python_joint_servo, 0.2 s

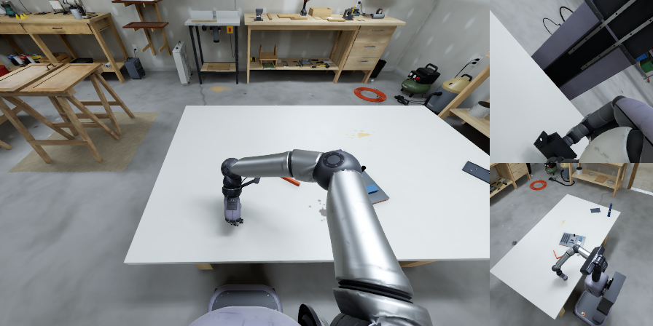R joints 95 13 61 87 -47 -78 -120, 364 35 814, 1 -1 -100, -100 3 -1, 5, tips 13 27 105, 13 51 106, 6 38 53, -8 36 47. Torso joints 741. Base. Head 0 50. Camera 126 8 1410, 65 0 -76, 0 -100 1
arm.servo_j([1.660, 0.222, 1.060, 1.511, -0.814, -1.363, -2.100])
arm.gripper.move(0.005)
arm.move_thumb(0.013, 0.027, 0.105)
arm.move_index(0.013, 0.051, 0.106)
arm.move_middle(0.006, 0.038, 0.053)
arm.move_ring(-0.008, 0.036, 0.047)
torso.move(0.741)
base.move(0.000, 0.000, 0.000)
head.move(0.000, 0.866)

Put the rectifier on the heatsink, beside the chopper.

arm.servo_j([1.660, 0.224, 1.059, 1.511, -0.814, -1.363, -2.101])
arm.gripper.move(0.000)
arm.move_thumb(0.014, 0.037, 0.102)
arm.move_index(0.014, 0.041, 0.103)
arm.move_ring(-0.008, 0.035, 0.048)
base.move(0.009, -0.037, 0.000)
